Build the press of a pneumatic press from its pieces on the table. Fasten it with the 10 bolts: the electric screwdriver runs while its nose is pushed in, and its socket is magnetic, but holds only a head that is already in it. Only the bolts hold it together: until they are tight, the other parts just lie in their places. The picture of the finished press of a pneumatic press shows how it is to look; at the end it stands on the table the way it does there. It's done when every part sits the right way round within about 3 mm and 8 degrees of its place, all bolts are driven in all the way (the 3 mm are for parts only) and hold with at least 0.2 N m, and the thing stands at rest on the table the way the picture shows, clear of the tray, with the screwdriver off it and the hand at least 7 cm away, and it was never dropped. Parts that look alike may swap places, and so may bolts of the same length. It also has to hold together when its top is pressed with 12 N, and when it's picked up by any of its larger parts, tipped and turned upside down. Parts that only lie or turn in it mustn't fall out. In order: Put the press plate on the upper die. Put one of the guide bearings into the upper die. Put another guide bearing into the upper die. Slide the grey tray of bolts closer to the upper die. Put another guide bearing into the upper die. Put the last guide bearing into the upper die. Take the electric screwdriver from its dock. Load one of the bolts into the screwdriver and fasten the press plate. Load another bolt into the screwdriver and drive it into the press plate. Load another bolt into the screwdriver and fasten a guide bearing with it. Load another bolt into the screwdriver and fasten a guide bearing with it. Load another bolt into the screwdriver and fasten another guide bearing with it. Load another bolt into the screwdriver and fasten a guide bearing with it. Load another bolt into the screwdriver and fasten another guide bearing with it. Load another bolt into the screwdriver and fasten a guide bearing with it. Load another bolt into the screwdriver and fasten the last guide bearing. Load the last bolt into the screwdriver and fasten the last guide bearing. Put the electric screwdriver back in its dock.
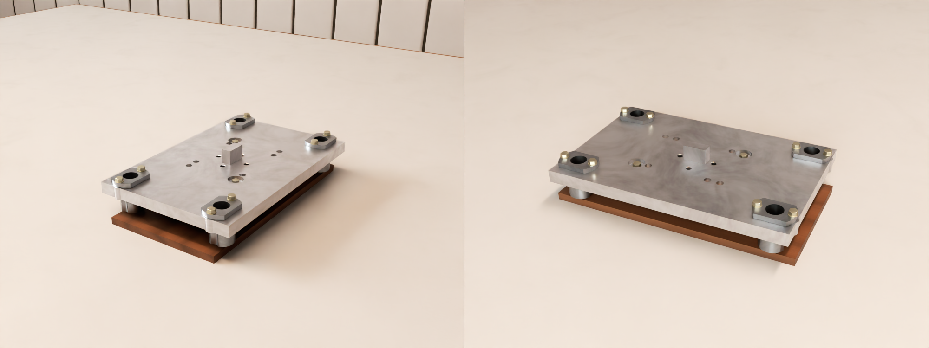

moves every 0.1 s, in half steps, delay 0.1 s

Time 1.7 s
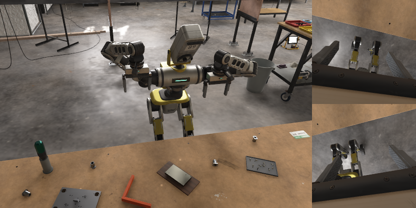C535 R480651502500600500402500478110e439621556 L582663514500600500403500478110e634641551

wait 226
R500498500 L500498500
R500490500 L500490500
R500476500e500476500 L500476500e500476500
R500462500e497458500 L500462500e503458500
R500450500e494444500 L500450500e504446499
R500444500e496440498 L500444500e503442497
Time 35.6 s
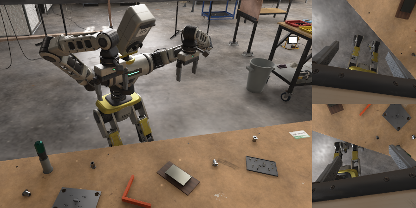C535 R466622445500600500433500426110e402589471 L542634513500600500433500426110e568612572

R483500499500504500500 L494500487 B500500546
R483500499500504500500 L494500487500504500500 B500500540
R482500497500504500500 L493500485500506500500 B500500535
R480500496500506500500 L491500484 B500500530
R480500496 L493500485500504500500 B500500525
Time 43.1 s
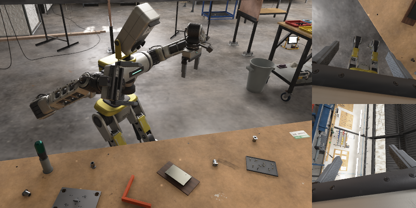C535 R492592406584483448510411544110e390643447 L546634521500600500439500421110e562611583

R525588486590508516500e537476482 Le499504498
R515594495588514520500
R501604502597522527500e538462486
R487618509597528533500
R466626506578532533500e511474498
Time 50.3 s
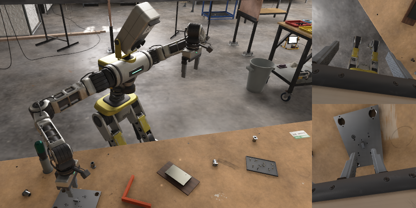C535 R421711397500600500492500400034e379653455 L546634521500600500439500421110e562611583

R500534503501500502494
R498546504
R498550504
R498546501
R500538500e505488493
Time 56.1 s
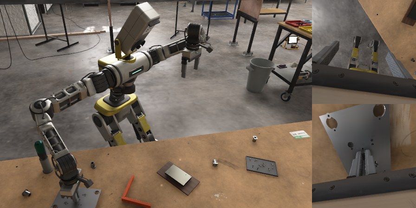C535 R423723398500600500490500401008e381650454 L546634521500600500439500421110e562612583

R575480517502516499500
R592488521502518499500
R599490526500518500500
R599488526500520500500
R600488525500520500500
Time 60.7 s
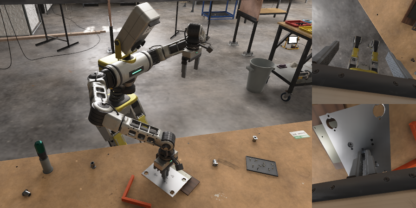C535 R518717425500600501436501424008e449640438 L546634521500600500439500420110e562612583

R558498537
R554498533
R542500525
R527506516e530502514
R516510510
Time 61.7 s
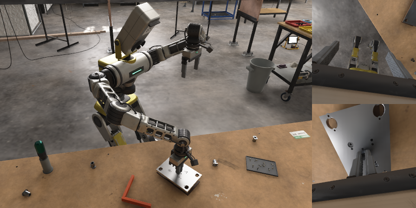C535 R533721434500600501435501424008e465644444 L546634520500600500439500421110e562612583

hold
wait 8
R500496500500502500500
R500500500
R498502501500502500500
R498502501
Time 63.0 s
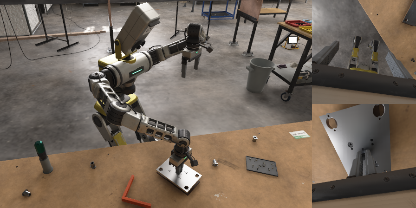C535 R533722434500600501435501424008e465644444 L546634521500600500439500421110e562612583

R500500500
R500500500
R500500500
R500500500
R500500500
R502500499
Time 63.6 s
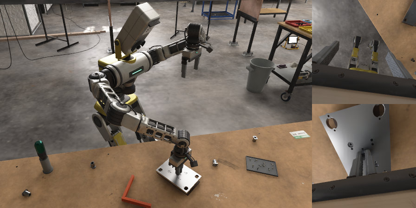C535 R533722434500600501435501424008e465645444 L546634521500600500439500421110e562612583

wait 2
R503500500
R503500503
hold
R501500504
R498500504
hold
R498500501
hold
R500500500
R500500500500496500500
R501498502
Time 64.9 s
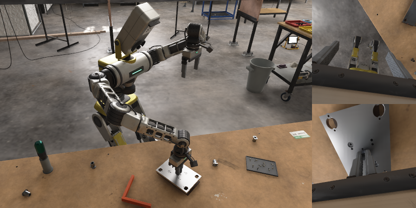C535 R533722434500600501435500424008e465645444 L546634521500600500439500421110e562612583

R501500502502504499500
R501500502502508499500
R501500502500504500500 L500500500
hold
R500500500500498500500
hold
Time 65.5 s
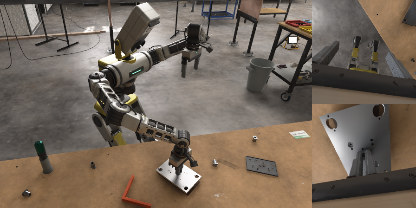C535 R533723434500600501434501425008e465645444 L546634521500600500439500421110e562612583

hold
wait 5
R501502502500500500522
hold
hold
hold
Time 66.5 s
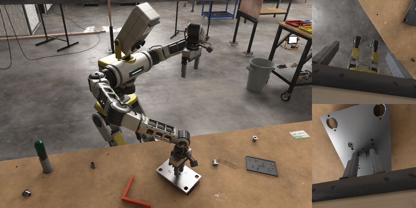C535 R533723434500600501434501425030e465645444 L546634521500600500439500421110e562612583

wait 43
R499492498
R497472500
R494454500
R486444499502498499500e477462491
R472436495500498497505
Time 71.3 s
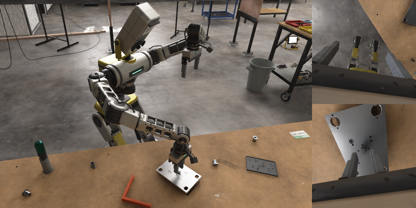C535 R532714434501600501435501424030e462640443 L546634521500600500439500421110e562612583

R453428491497498497500
R438426490497496497500
R433426489499496496500
R433424489499496496500
R430424489499496496500e417468492
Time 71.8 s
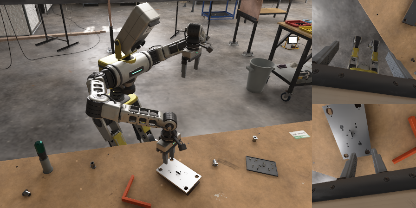C535 R516695431505600499437502422035e442630438 L546634521500600500439500421110e562612583

R427424489499496496500
R427426489499496496500
R427430486497496497505
R426434487497496497500
R423438487497496497500
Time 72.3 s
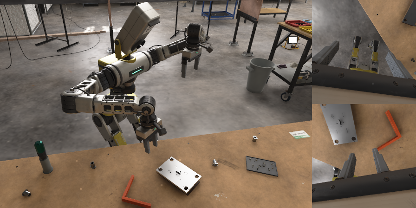C535 R496675428510599497440503420040e420626438 L546634521500600500439500421110e562612583

R420442487499496496500
R417448486498496494500
R413454485496496495500
R409458483496496495504
R408462484498496494500
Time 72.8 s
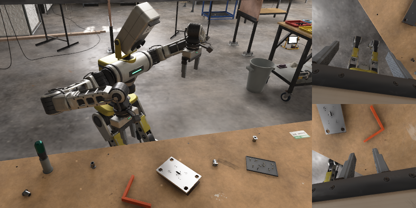C535 R474661424516599494443504418041e399633442 L546634521500600500439500421110e562612583

R405470484498494494500
R405478484496494495500
R410486484496496495500
R426494487497496497500
R437498488497496497500
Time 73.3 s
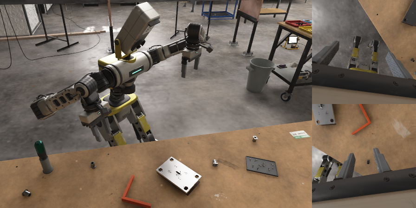C535 R450656421522597492447504415044e385645450 L546634521500600500439500421110e562612583

R437502488497496497504
R424508488497496497500e460532534
R413516488496496495500e451528547
R406526486496496495500e444524558
R405534484496496493500e444518567
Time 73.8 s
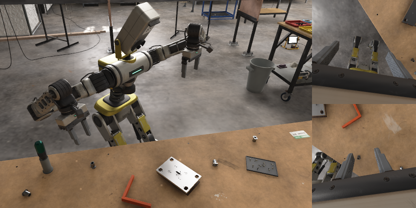C535 R429659417526596490451504413048e374653460 L546634521500600500439500420110e562612583

R408540484496496493500e446506572
R410542484495496494500e450494577
R413548488495496497500e454482576
R416552488496496495500e463480571
R419556488496496495500
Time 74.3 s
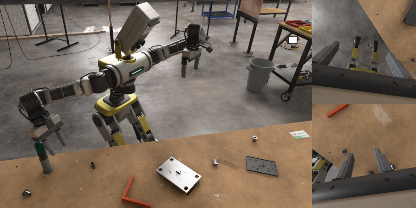C535 R405672414532594487455503411048e361652480 L546634521500600500439500421110e562612583

R423560487496496495500
R424568488496496495500
R429570487496496495500
R430574489495498497500
R431576488495498497500
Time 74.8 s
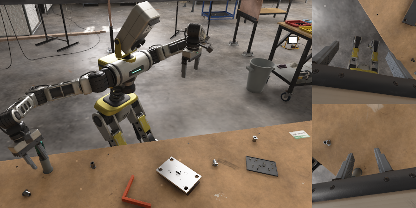C535 R385690410537592485458502409048e359656489 L546634521500600500439500421110e563611583

R433578489497498497500
R434576491497496497500
R437572491496496495500
R443564491
R454552492496498498500
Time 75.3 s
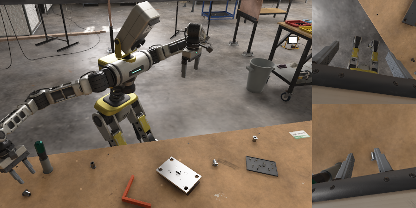C535 R368709408541590484461501408048e360661488 L546634521500600500439500421110e563611583

R464540494
R472530495
R480522496500500500500
R486514496
R490510498499500498500
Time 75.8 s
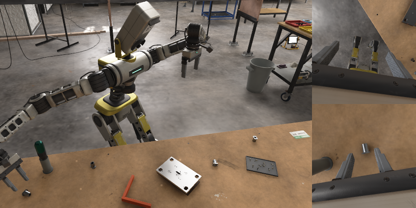C535 R361717407542589483462500408048e362663484 L546634521500600500439500421110e563611583

hold
hold
hold
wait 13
R500500500500500500496
R500514500
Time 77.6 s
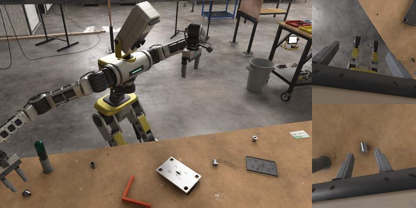C535 R360718406542589482462500408048e362664484 L546634521500600500439500421110e563611583

R503530500500498500493
R503538500
R503538500500498500500
R500534500
R500526500
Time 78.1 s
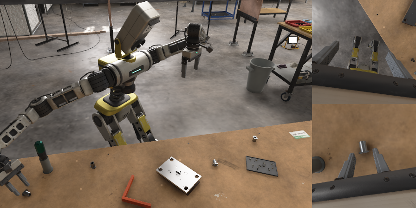C535 R361727407543589483463500407041e364667482 L546634521500600500439500421110e563611583

R500518500
R500514500
hold
hold
R500500500498500501460
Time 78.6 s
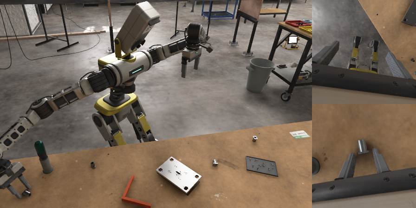C535 R361730407543589483463500407041e365668482 L546634521500600500439500421110e563611583

hold
hold
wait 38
R500498500
R500486500
R500468500
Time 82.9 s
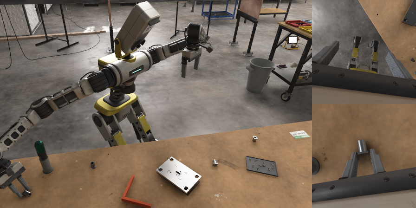C535 R361729407542589483463499407029e364668482 L546634520500600500439500421110e563611583

R500454500
R497444500
R498430501
R500416500
R500414500
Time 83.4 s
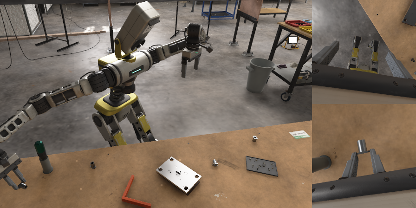C535 R360714407542589482463499407029e362663484 L546634521500600500439500421110e563611583

R503420500
R503436500
R502452499500498500500
R500464497
R500472497
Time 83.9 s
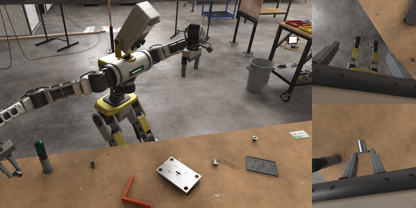C535 R361696406542589483464499407029e360655484 L546634521500600500439500421110e563611583

R500480500
R500486500
R500492500
hold
hold
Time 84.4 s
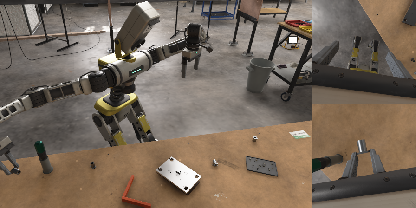C535 R361692406542589483464499407029e360654484 L546634521500600500439500421110e563611583

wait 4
B500500502
R506500498 L501500504 B500500508
R519500489500496500500 L505500512500496500500 B500500517
R536500480500494500500 L510500521500492500500 B500500529
R549498474500492500500 L511500528500492500500 B500500539
